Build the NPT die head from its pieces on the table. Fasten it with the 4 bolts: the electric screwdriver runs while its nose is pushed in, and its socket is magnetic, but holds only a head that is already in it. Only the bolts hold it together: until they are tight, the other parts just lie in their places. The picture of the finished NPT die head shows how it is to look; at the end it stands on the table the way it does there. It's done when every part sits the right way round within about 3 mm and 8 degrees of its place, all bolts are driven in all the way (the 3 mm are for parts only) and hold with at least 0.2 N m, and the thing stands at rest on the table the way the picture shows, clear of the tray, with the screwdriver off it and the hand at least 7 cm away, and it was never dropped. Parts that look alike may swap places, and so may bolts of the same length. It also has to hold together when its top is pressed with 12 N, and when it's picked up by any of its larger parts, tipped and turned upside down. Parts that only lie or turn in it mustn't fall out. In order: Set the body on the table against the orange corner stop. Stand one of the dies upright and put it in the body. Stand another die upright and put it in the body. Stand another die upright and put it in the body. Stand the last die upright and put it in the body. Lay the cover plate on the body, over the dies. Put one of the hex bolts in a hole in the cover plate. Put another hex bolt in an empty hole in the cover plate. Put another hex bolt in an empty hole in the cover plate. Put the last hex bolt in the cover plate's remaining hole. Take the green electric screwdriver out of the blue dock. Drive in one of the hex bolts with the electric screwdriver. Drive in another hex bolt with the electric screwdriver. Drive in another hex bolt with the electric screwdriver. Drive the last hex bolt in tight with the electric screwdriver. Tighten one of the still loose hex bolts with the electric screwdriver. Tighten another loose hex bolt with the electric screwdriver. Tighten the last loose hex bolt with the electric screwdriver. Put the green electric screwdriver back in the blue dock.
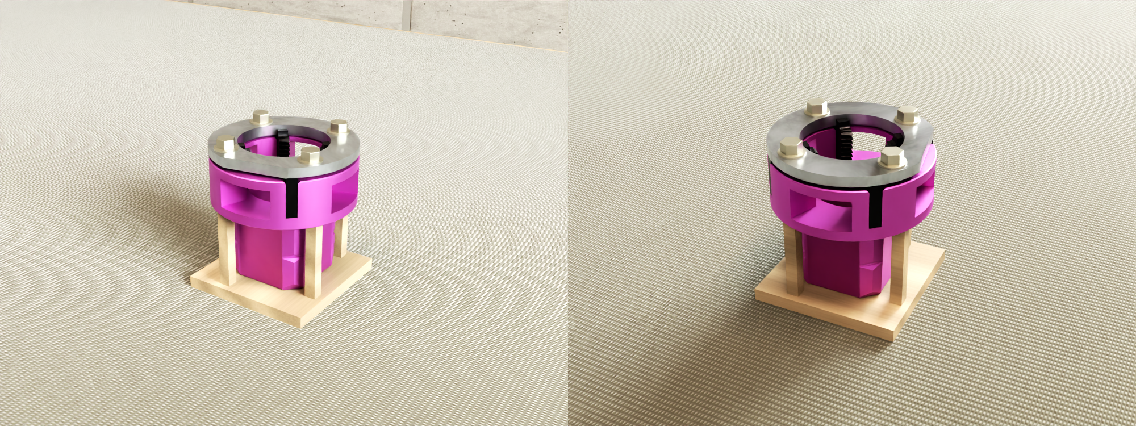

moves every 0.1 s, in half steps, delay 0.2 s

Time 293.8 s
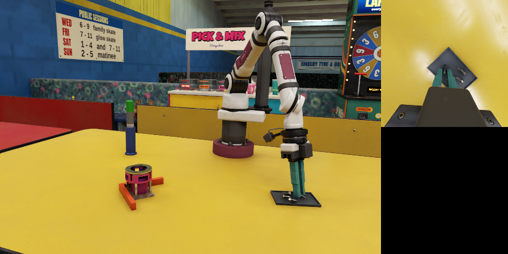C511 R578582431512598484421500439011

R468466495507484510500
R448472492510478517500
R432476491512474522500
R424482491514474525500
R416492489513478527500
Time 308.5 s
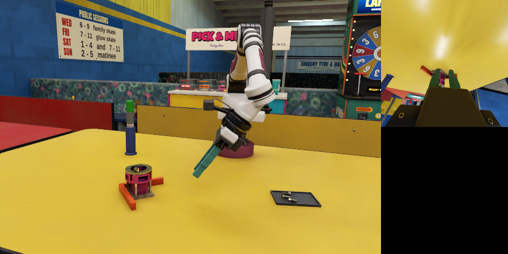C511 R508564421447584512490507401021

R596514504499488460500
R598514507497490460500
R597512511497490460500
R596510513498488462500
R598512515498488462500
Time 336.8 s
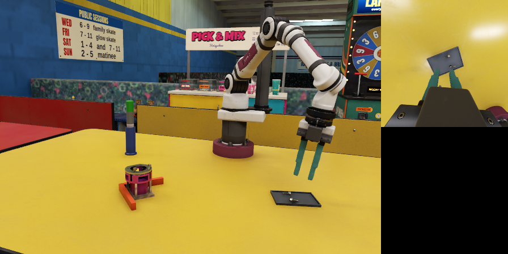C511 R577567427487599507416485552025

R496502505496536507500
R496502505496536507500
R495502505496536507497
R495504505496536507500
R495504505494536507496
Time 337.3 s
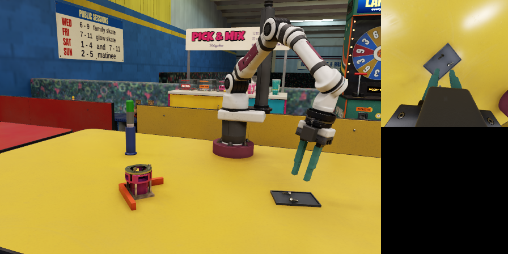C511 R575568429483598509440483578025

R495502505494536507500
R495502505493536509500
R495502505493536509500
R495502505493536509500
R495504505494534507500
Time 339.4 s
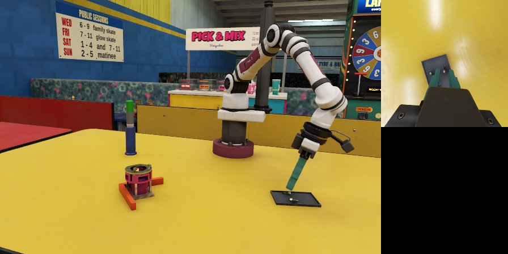C511 R570576433473595513543500590021

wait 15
R500504500500500500496
R500514500500502500500
R500520500500504500500
R498518499
R498516499
R500516500
R502512501
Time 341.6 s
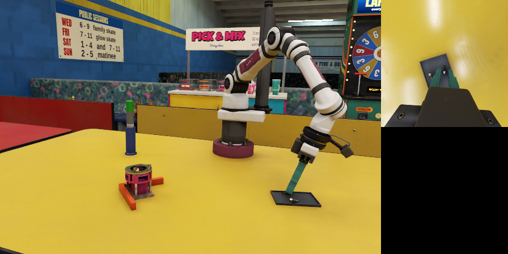C511 R570580433473595514544500590017

hold
R500506500500500500493
hold
hold
hold
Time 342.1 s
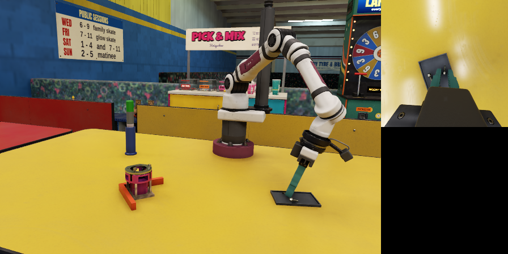C511 R570582433473595514544500590017

R500504500500500500496
hold
R500504500498500499496
hold
R500504500500500500500
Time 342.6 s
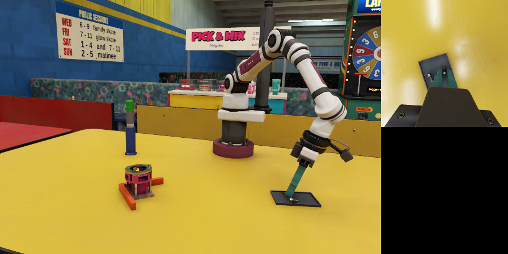C511 R570582433473595514544500590011

hold
hold
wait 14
R498496501
R494478500501500498500
R484460500505504495500
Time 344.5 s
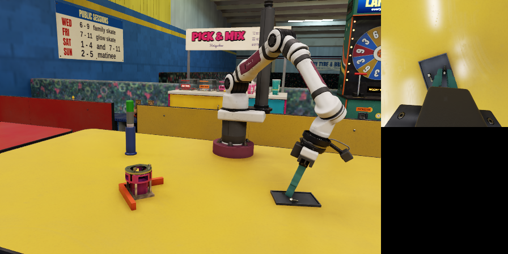C511 R570582433473595514545500590011

R458450501512512487500
R440450500514518479500
R434460500515518475500
R434472498514518473500
R435480494509518469500
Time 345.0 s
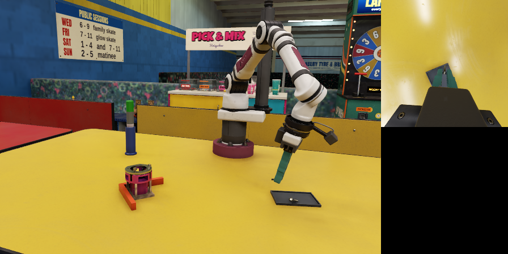C511 R560571433487596523552487585011

R438486491505516468500
R438488491501516467500
R437488488497516468500
R435488488490516468500
R433486487488514470500
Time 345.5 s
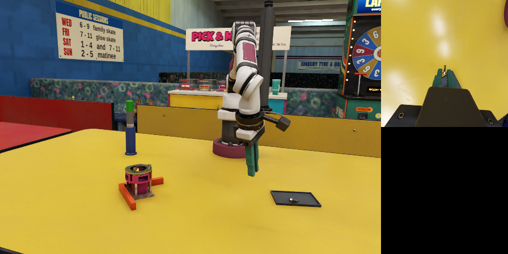C511 R542566431520594528557466574011

R431484487485514471500
R430482484481514472500
R425482485478514475500
R425482487475514476500
R422482490473516478500
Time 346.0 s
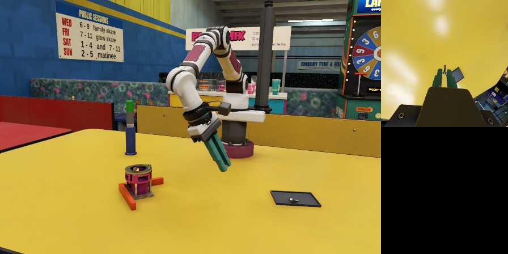C511 R523561427550586510556460572011

R419482494472516482500
R416480495471514486500
R415480499468514487500
R412484502468516489500
R409488506467516493500
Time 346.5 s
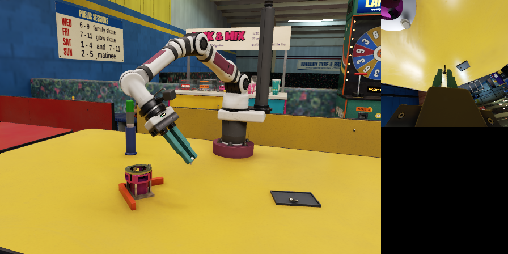C511 R498556425565573477560470574011

R408492509466516495500
R407494511466516497500
R408498516467516499500
R413504521470516502500
R425512523474514503500
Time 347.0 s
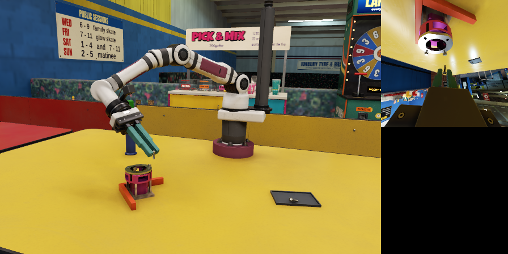C511 R475553428564558450568488572011

R443518517480512505500
R468524510489508503500
R486524504496504501500
hold
hold
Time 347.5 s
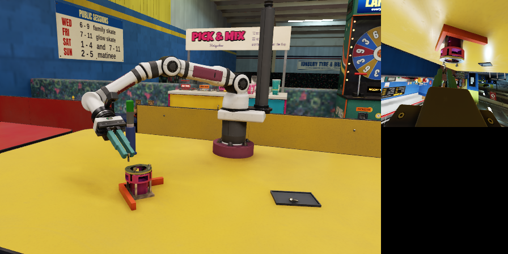C511 R460557432557549434575502566011

hold
hold
R500500500
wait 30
R500502500
R499506502
R499510502
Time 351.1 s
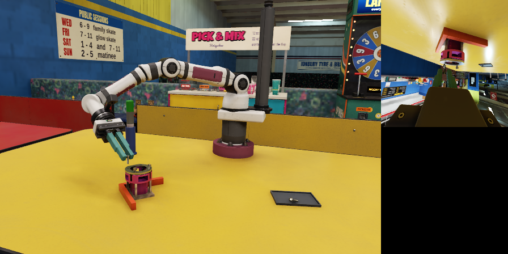C511 R459558432557549434575502566011

R499510502
R499508502
R500506500
hold
R501504498
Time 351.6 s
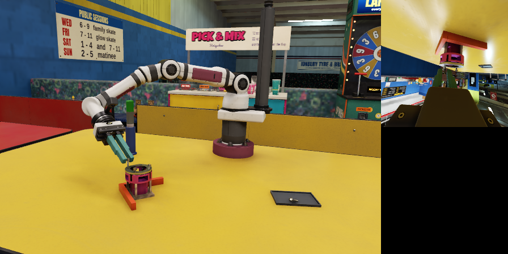C511 R459560433557549433575502566011

hold
R502504501
R502506501
R500506500
R500506500
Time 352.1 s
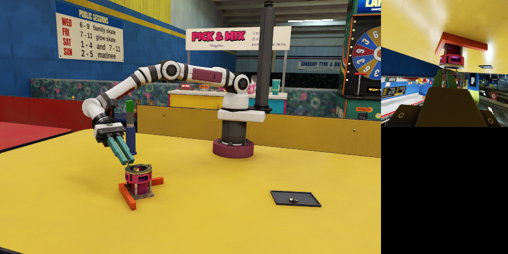C511 R460561433557549433575502566011

R499508502
R499508502
hold
R500500500500500500515
R500500500500500500506
